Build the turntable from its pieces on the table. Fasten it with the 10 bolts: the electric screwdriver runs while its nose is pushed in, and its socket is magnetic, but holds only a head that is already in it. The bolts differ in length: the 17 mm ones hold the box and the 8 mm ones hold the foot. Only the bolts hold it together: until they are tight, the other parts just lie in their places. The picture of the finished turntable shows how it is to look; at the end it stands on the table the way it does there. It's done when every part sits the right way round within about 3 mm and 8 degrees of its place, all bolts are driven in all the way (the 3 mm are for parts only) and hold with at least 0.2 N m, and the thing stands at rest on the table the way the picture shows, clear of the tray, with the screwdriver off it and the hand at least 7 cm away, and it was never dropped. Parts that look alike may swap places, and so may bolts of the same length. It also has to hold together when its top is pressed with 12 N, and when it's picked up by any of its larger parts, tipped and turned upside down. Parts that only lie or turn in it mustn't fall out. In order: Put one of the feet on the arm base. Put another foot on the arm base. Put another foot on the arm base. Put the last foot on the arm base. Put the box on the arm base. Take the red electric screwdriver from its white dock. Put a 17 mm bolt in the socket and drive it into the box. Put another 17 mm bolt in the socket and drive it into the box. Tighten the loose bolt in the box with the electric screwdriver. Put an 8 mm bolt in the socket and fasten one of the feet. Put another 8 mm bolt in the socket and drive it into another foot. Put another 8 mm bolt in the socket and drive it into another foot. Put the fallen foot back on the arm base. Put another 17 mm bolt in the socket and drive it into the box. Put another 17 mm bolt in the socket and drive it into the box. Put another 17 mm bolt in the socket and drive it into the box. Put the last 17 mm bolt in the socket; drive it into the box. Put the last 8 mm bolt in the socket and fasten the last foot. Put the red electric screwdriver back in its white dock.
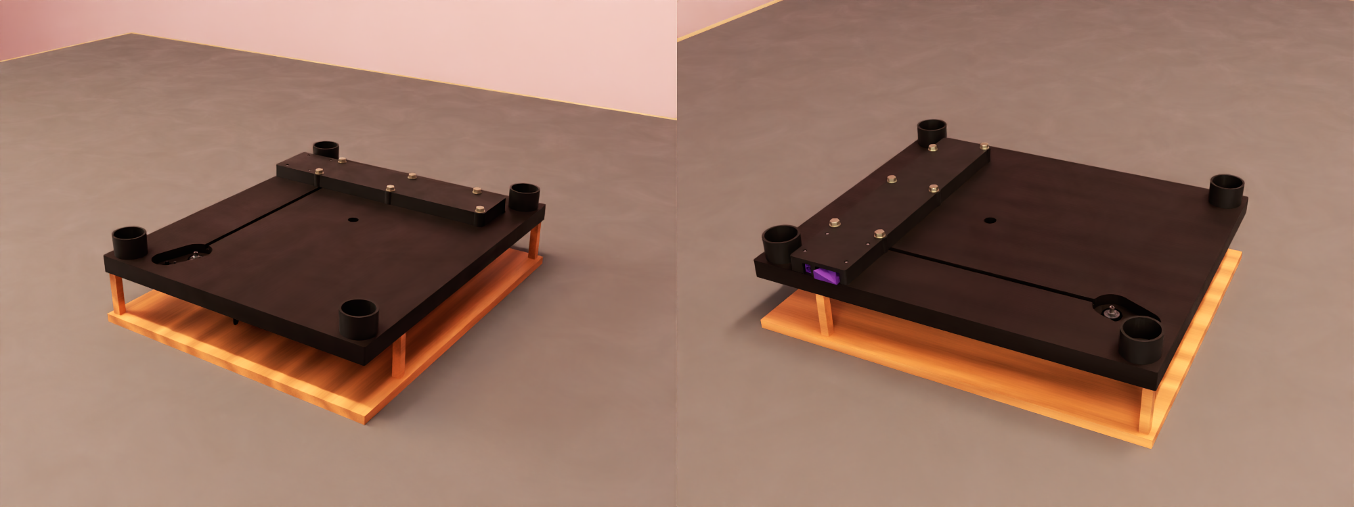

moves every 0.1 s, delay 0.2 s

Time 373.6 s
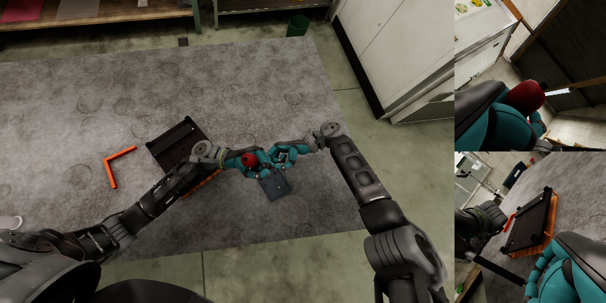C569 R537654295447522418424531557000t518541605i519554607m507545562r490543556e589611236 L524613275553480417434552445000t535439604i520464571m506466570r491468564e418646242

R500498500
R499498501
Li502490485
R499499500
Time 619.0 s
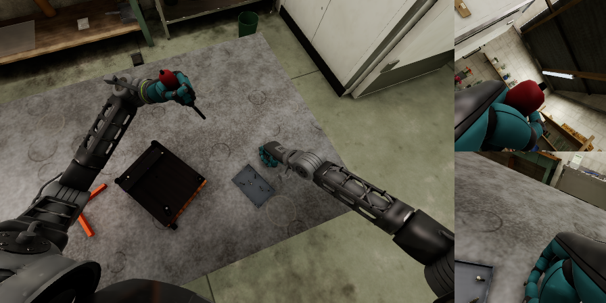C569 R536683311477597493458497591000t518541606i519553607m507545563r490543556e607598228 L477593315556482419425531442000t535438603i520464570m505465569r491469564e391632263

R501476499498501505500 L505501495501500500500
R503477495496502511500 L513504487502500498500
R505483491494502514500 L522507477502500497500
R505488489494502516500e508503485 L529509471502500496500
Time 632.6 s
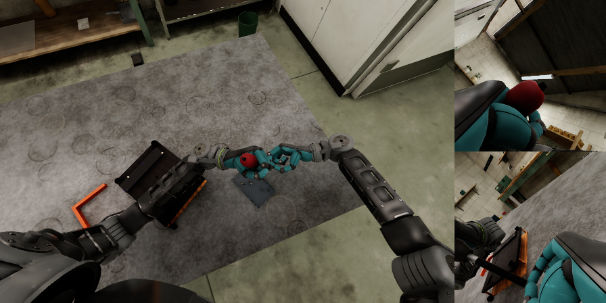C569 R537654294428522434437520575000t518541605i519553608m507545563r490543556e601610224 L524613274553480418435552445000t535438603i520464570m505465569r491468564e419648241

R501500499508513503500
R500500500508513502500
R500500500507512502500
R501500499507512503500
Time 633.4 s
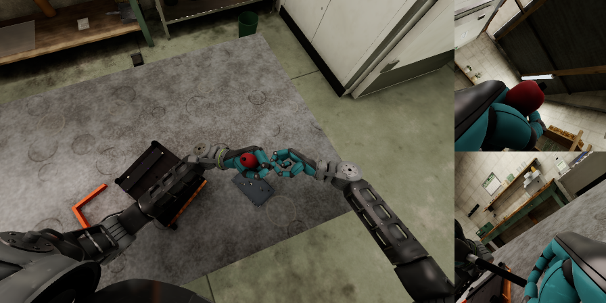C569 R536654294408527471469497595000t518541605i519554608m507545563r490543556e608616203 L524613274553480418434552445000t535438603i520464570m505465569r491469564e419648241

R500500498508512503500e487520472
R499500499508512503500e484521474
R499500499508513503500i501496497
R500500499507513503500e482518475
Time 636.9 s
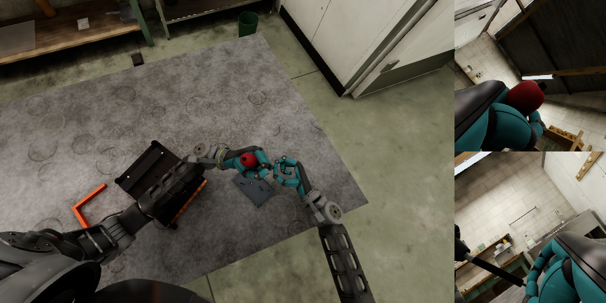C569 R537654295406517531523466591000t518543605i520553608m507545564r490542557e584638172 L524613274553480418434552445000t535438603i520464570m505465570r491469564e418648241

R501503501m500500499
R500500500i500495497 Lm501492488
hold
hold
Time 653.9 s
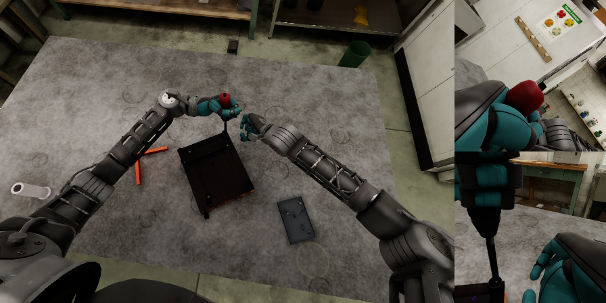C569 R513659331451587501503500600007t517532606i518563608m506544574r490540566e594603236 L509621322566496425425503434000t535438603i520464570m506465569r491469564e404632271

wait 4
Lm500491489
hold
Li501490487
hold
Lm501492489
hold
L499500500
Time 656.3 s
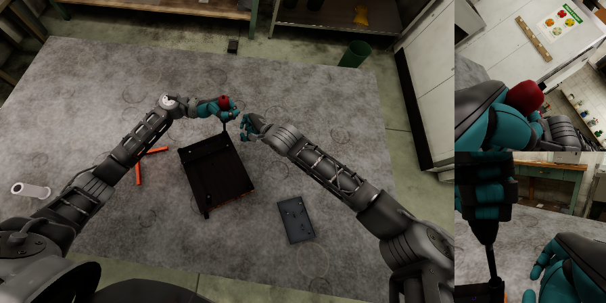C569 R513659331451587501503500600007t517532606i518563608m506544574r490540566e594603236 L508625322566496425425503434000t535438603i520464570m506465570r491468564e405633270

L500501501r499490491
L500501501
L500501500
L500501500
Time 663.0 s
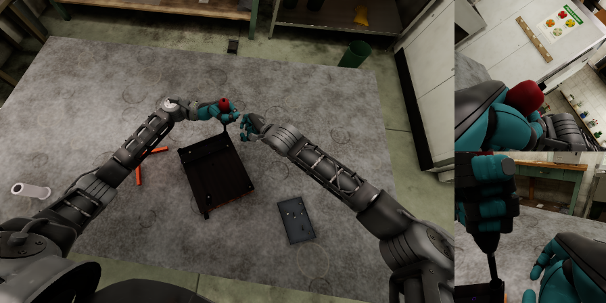C569 R513659331451587501503500600007t517532606i518563608m506544574r490540566e594603236 L508627322566495425425503434000t535438603i520464570m505465569r491469564e406634269

L500504499
Lm500492489
L500504500
hold
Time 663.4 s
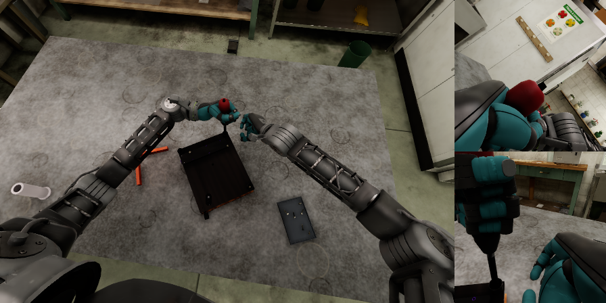C569 R513659331451587501503500600007t517532606i518563608m506544574r490540566e594603236 L508628322566495425425503434000t535438603i520464570m505465569r491469564e406634269

hold
hold
hold
Lr500490491
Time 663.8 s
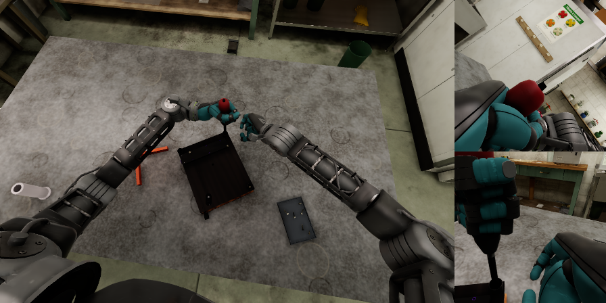C569 R513659331451587501503500600007t517532606i518563608m506544574r490540566e594603236 L508628322566495425425503434000t535438603i520464570m505465570r491469564e406634269

Lm501492489
Li501490486
hold
L500503499
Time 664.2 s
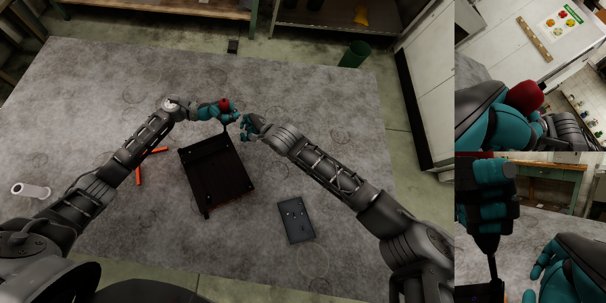C569 R513659331451587501503500600007t517532606i518563608m506544574r490540566e594603236 L508628322566495425425503434000t535438603i520464570m506465570r491468564e406634269

hold
Lm500492489r499490491
L501504499
hold
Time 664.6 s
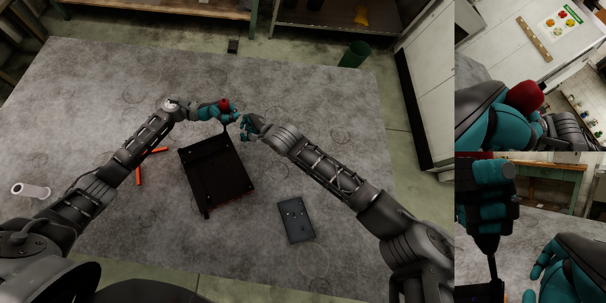C569 R513659331451587501503500600007t517532606i518563608m506544574r490540566e594603236 L508628322566495425425503434000t535438603i520464570m506465570r491468564e406634269

Lm499492489
L500503498
hold
Lr498490491
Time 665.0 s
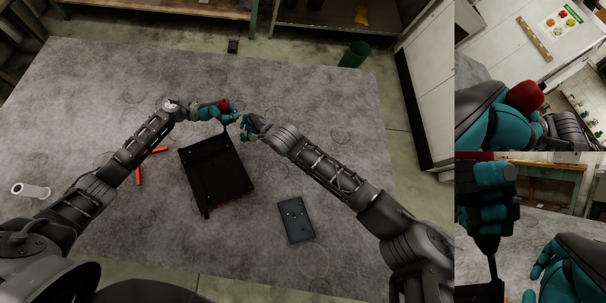C569 R513659331451587501503500600007t517532606i518563608m506544574r490540566e594603236 L508628322566495425425503434000t535438603i520464570m505465570r491469564e406634269

L500503499
hold
hold
hold
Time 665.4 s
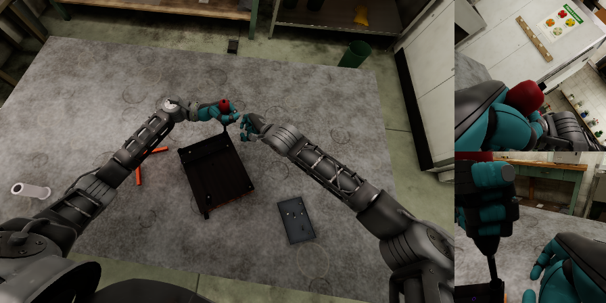C569 R513659331451587501503500600007t517532606i518563608m506544574r490540566e594603236 L508628322566495425425503434000t535438603i520464570m505465570r490469564e406634269

L501504500
hold
Lm500492488r500490490
L500503500
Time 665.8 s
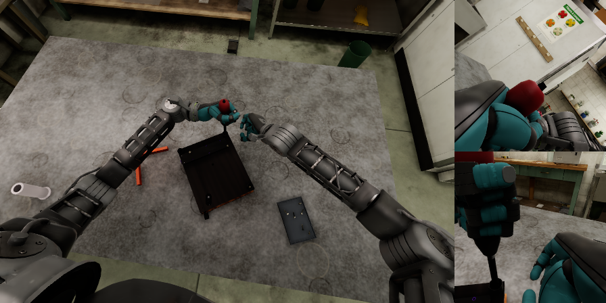C569 R513659331451587501503500600007t517532606i518563608m506544574r490540566e594603236 L508628322566495425425503433000t535438603i520464571m505465570r490468564e406634269

hold
hold
hold
L500504500
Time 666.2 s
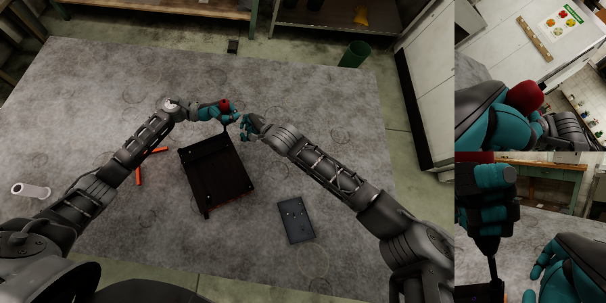C569 R513659331451587501503500600007t517532606i518563608m506544574r490540566e594603236 L508628322566495425425503434000t535437603i520464570m505465570r491468564e406634269

Li502490485m501492488
L501504499
hold
Lm500492488
L500504499
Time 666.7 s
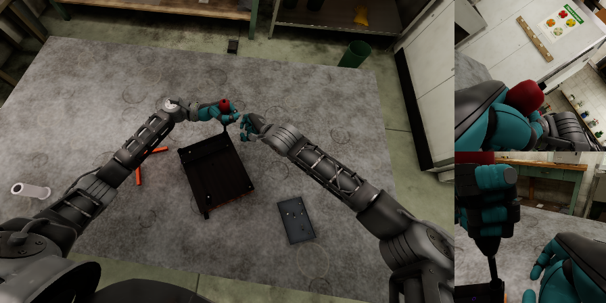C569 R513659331451587501503500600007t517532606i518563608m506544574r490540566e594603236 L509629322566495425425503434000t535438603i520464570m506465570r491469564e406634269

hold
hold
Lr498490490
hold
L500504499m499492488
Lr499490491
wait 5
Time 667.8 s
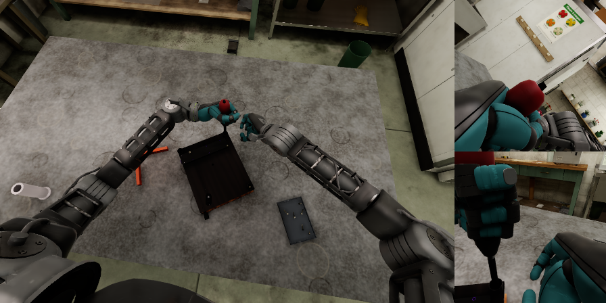C569 R513659331451587501503500600007t517532606i518563608m506544574r490540566e594603236 L509629322566495425425503434000t535438603i520464570m505465569r491469564e406634269

Li501490485
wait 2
L500502500499500499500m500491489
L501499500500498500500
L501494501500496500500
L501491501500497500500
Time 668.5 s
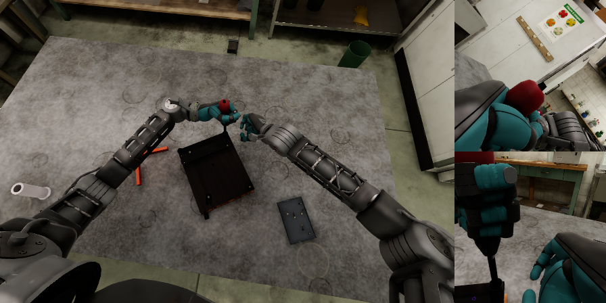C569 R513659331451587501503500600007t517532606i518563608m506544574r490540566e594603236 L509628322567496426426503433000t535438603i520464570m505465569r491469564e406634269

L500490501501498500500
L500493501501499500500
hold
hold
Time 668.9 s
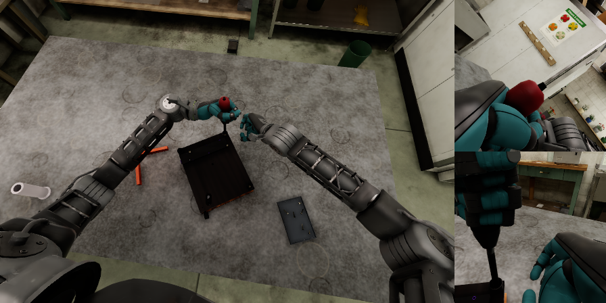C569 R513659331451587501503500600007t517532606i518563608m506544574r490540566e594603237 L509625322570497428428503430000t535438603i519464570m505465570r491469564e404634268

Lr500490491
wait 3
Lm501492489
hold
Li502490486
hold
hold
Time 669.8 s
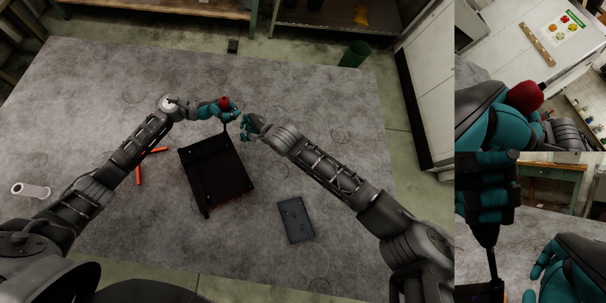C569 R513659331451587501503500600007t517532606i518563608m506544574r490540566e594603236 L509625322570496428429503430000t535438603i520464570m506465570r491469564e404634268

hold
hold
hold
Lm500492488
Lr499490491
hold
hold
hold
hold
hold
Lm499492489
hold
hold
hold
hold
hold
hold
Lm500492489
hold
hold
hold
Lm501491489r499490490
hold
hold
hold
hold
hold
Li501490486
hold
Lm500492489r499490491
hold
hold
hold
hold
hold
hold
hold
hold
hold
Lm499492488
hold
hold
hold
hold
Li502490486m500492489
hold
hold
hold
Lm501491489
hold
hold
hold
hold
hold
hold
hold
hold
hold
hold
Lm500492488
hold
hold
hold
hold
hold
hold
Lr500490491
hold
hold
hold
Lm499491489
hold
hold
Lr499490491
hold
Lm500492489
hold
hold
hold
hold
hold
Lm501492488
hold
hold
hold
hold
hold
hold
hold
hold
hold
Lm500491489
hold
hold
hold
hold
hold
hold
Lm499492489
hold
hold
hold
hold
hold
Lm500492488
hold
Lr499490490
hold
Lm501492489
hold
hold
Lr499490491
hold
hold
hold
hold
hold
Lm500491489
Li501490486
hold
hold
hold
hold
hold
hold
hold
hold
hold
Lm499492489
hold
hold
hold
hold
Li502490486m500492488
hold
hold
Lm501492489
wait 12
Lm500491489
hold
hold
Lr500490491
hold
hold
hold
hold
hold
hold
hold
R501497500 L501496500
R504492500 L501492500
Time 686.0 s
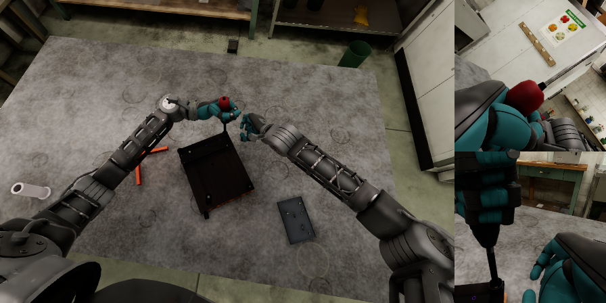C569 R513659331451587501503500600007t517532606i518563608m506544574r490540566e594603236 L509625322570496428429503430000t535438603i520464570m506465570r491468564e404634268

R509485499t500499500 L499482499r499490491
R514479497500499500500 L497470498m499492488
R518482490501495498500t500496500i499503500 L494462497501501499500
R522491479502489496500t500497500 L490460496502501497500e488491505
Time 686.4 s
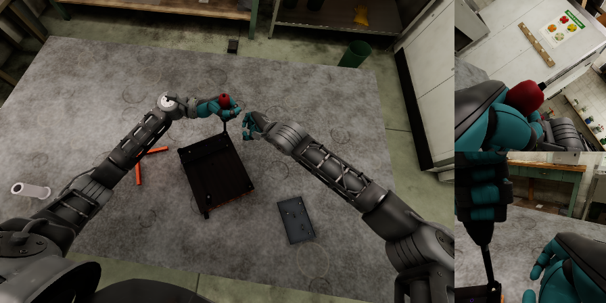C569 R516655331451587501503500600008t517531606i518563608m506544574r490540566e596601236 L509620322570496428429503430000t535438603i520464570m506465570r491468564e403633269

R523501471502484495500t500494501i499506500 L483464494502502495500
R521505468503483495500t500496500 L474472493502504493500
R519507467503482495500t499494500i499506500 L468481493503505491500
R519508466503482495500 L464487492504505490500m500492489
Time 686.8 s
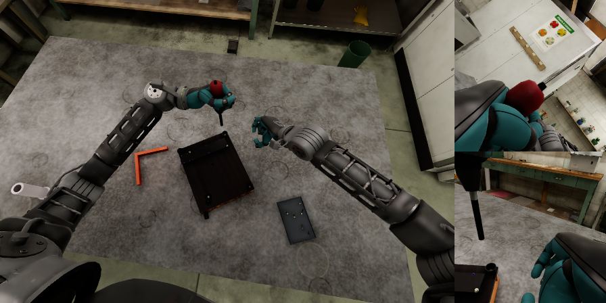C569 R525652321456590496485497599015t517526607i517568608m506544574r490540566e605596229 L503604320568494427427508432000t535438603i520464570m505465569r491468564e398630270

R521508466504482495500t499494500i499506500e518490477 L464487491504506489500
R523507467504483495500 L465482490503506489500
R523504468504483495500t499494501i499506500 L469479492502505490500
R522503466504482496500 L475482495502504493500m501491489
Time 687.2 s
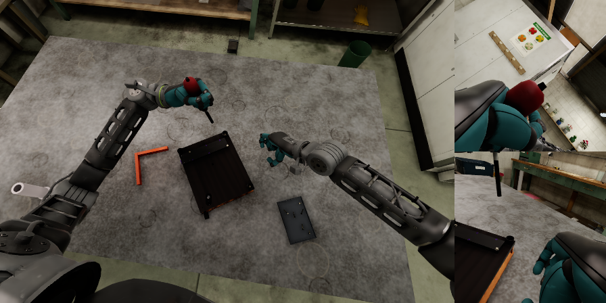C569 R534656306465593491460494591025t516520607i516575608m506544574r490540566e613592219 L488597316561487422425523438000t535438603i520464570m505465569r491468564e395631265

R522501464505482497500t499494505i499506505 L484488498502503495500
R522500464505482497500i499504505 L493495499
R522500466505482497500t500494508i500504508
R522501467506482497500t500497506i500503506
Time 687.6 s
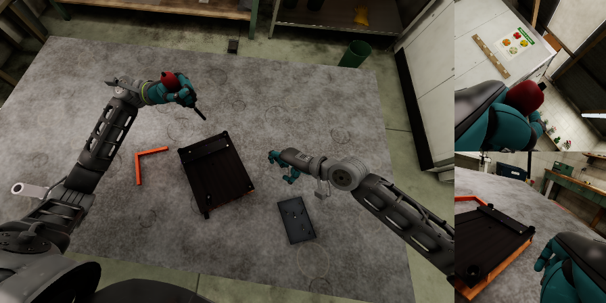C569 R544656291473596490437490577035t515513610i515582611m506544574r490540566e619589207 L478591314556483419425531442000t535438603i520464570m506465570r491468564e394631262

R521501468506482498500t500496507i500504506
R521502467506482498500 Lr499490491
R521502467506482498500i500501502e505491475
R522502468506483499500
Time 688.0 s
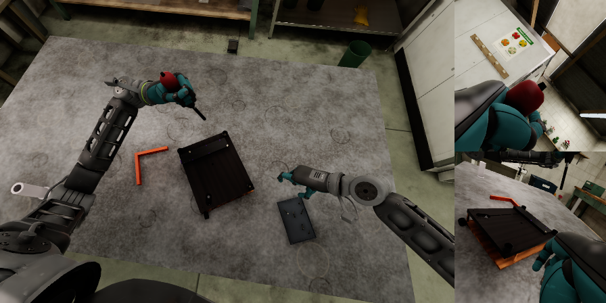C569 R554657277479597492419487557043t515508618i515587619m506544574r490540566e623588194 L478591314556483419425531442000t535438603i520464570m506465570r491468564e394632262

R523506469506483500500
R523516468506482500500
R521524468506483500500 L500499500m500492489
R518529468505484500500
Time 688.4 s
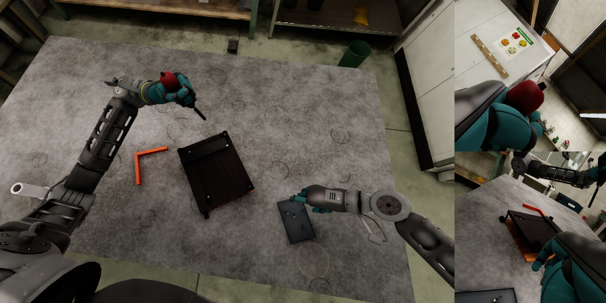C569 R563659263482598497407484533044t515507620i515587621m506544574r490540566e624584182 L478591314556483419425531442000t535438603i520464570m506465570r491468564e394632262

R516529472504486500500
R513525478504489501500
R509517486503493500500
hold
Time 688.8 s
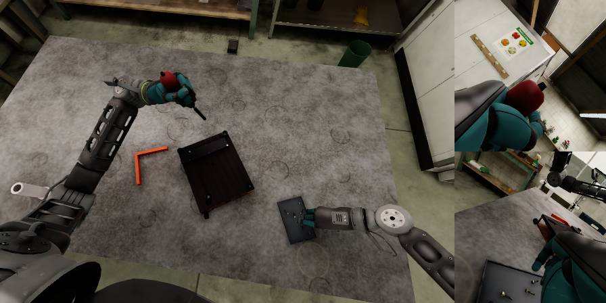C569 R571670250481598500402481511044t515507620i515587621m506544574r490540566e624585176 L478590314556483419425531442000t535438603i520464570m506465570r491468564e394632262

R501501499
hold
hold
hold
hold
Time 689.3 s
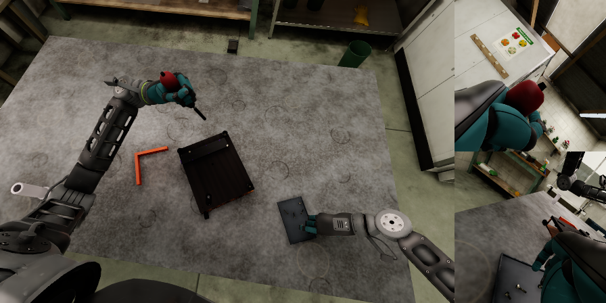C569 R572674247481598501402481506044t515507620i515587621m506544574r490540566e623585175 L478591314556483419425531442000t535438603i520464570m506465570r491468564e394632262

hold
hold
hold
hold
Lm499492488
hold
hold
hold
hold
Lm500491489
hold
hold
Lm501492489
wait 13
Lm500492489
R497501498
R492502495
R486503490
R482503487
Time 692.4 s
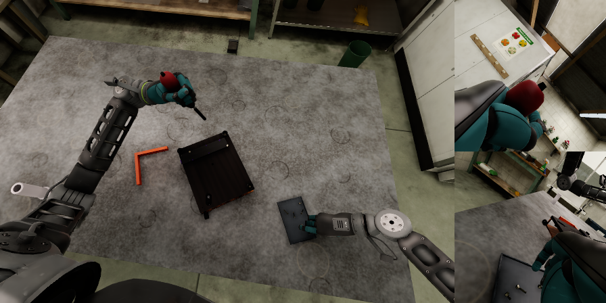C569 R572674247481598501402481506044t515507620i515587621m506544574r490540566e623585175 L478590314556483419425531442000t535438603i520464570m506465569r491468564e394632262

R485505489
R492508495 Li501490486
R497507501
R497504505
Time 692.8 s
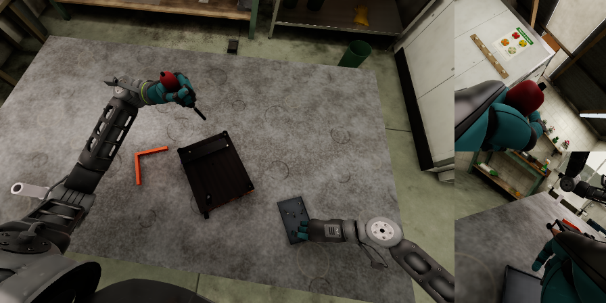C569 R566675242481598501402481506044t515507620i515587621m506544574r490540566e623585173 L478591314556483419425531442000t535438603i520464570m506465569r491468564e394632262

R496502506e500501508
R496501506
R496500506
R495500506
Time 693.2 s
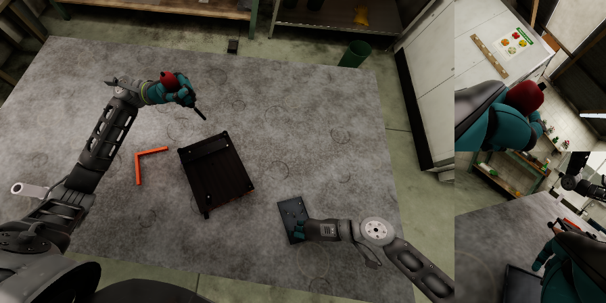C569 R564678243481598501402481506044t515507620i515587621m506544574r490540566e623587175 L478590314556483419425531442000t535438603i519464570m506465569r491468564e394631262

R497496505
R499491503i500499499
R504490505499500498500t500504493i500495492
R511493510498500494500t500505491i501494491
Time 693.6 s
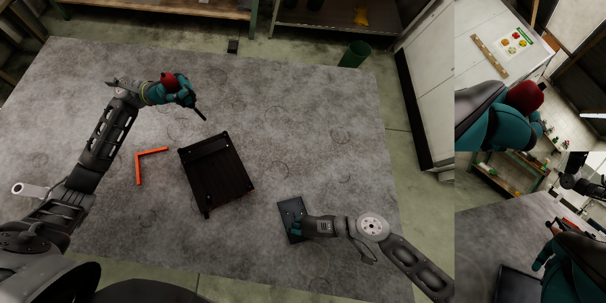C569 R562677246481598501402481506044t515507620i515587621m506544574r490540566e623588177 L478591314556483419425531442000t535438603i519464570m506465569r491468564e394632262

R515498514497499491500t501511488i502489490
R516500515496499490500t501511492i501489494
R513501512497500491500t501510496i501490497 Lr499490490
R511501510498500493500t501511499i501489499
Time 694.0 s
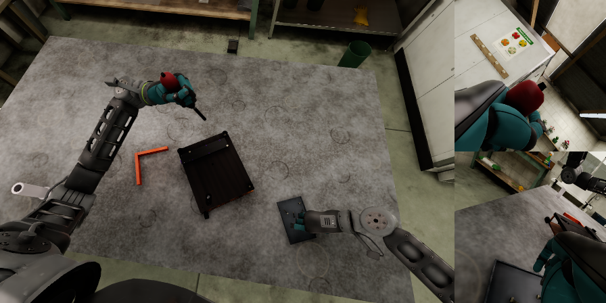C569 R567675249489599498401489506033t516514611i516579611m506544574r490540566e623587179 L478591314556483419425531442000t535438603i519464570m506465569r491468564e394632262

R507501506499500495500i501495500
Rt501506500i501495500 Li502490486
Rt501505500i501496500
Rt499496499i500496499 Lr499490491
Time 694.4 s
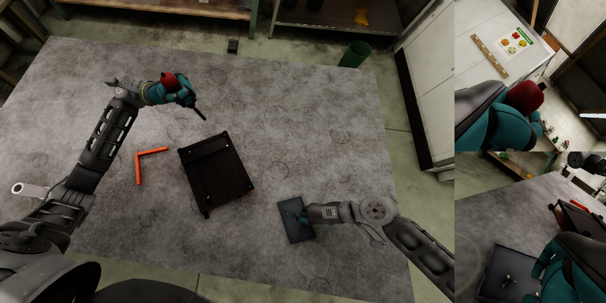C569 R572675253499600495400500506013t517527607i517565608m506544574r490540566e623588183 L478591314556483419425531442000t535438603i519464570m506465569r491469564e394632262

Rt500503497i501491496m500500497r500500498
Rt501510494i502486493r500500497
Rt502514494i503486493m500500497r500500497
Rt501510496i501494497m500500497r500500497
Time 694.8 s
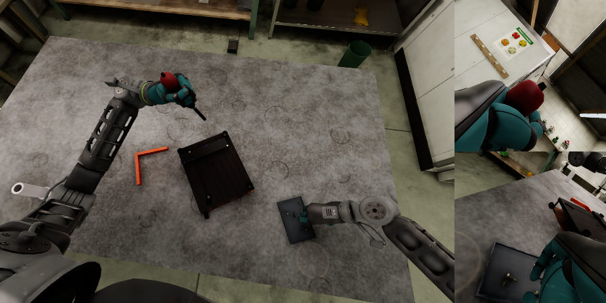C569 R572675253500600495400500506008t517529606i518560607m506544573r490540565e623587183 L478591314556483419425531442000t535438603i520464570m506465569r491469564e394632262

Rt499495504i498511506m500500502r500500503 Lm499491489
Rt499494504i498511505m500499504
hold
Rm500500502
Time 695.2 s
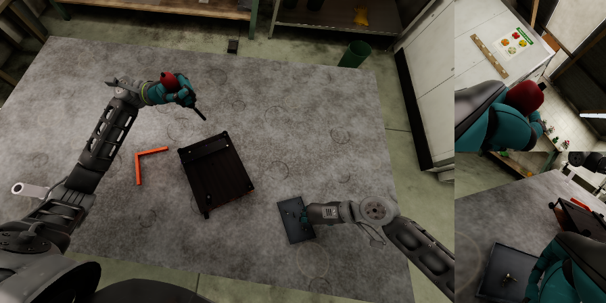C569 R572675253500600495400500506000t518539603i520553604m507544570r490540563e623587183 L478591314556483419425531442000t535438603i520464570m505465569r491469564e394632262

Lm500492489
hold
hold
hold
Lm501492489
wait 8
Lr500489491
hold
hold
hold
hold
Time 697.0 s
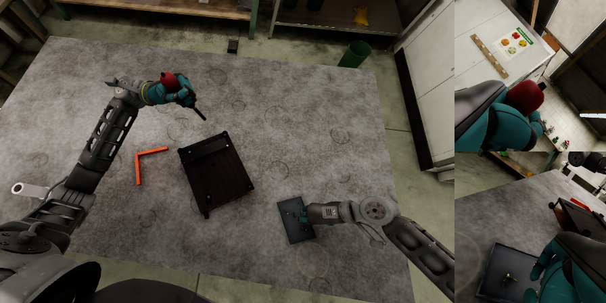C569 R572675253500600495400500506005t517533606i518562608m507543574r490540566e623587183 L478591314556483419425531442000t535438603i520464570m506465569r491468564e394632262

hold
Lr499490491
Lm500492489
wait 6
Lr499490491
hold
hold
R500498500
R499490499 Lm499492489
R499479499
R499470500
R499463501
R500460501
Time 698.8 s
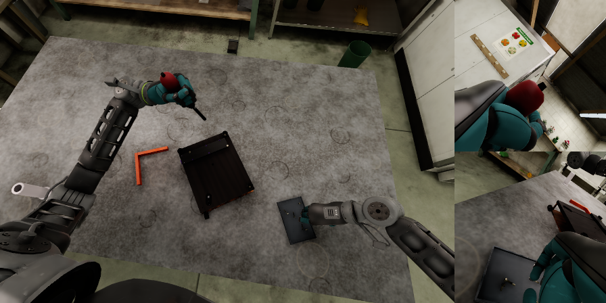C569 R572671253500600495400500506005t517533606i518562608m507543574r490540566e624586182 L478591314556483419425531442000t535438603i520464570m505465569r491468564e394632262

R500459501 Lm500492489
R500460501499500501500
R501462501 Li501490486
R501469501e502488497 Lm501492489
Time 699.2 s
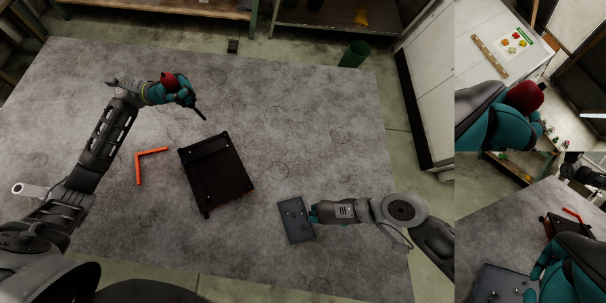C569 R571654253500600495400501506005t517533606i518562608m507543574r490540566e625580178 L478591314556483419425531442000t535438603i520464570m505465569r491468564e394632262

R500478500
R500489500
hold
hold
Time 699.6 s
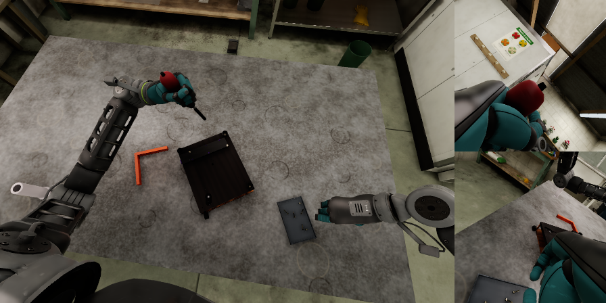C569 R572640253500600495400500506005t517533606i518562608m507543574r490540566e625575176 L478590314556483419425531442000t535438603i520464570m506465569r491468564e394632262

hold
hold
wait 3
B500500493
B500500481
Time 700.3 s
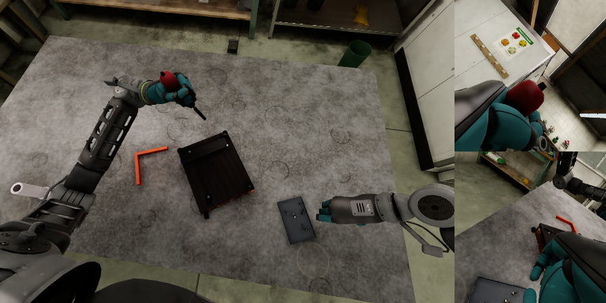C569 R572639253499600494400500506005t517533606i518562608m507543574r490540566e625575176 L478590314556483419425531442000t535438603i520464570m506465569r491468564e394632262

B500500466
Li502490486 B500500452
Lm500492489 B500500441
B500500433
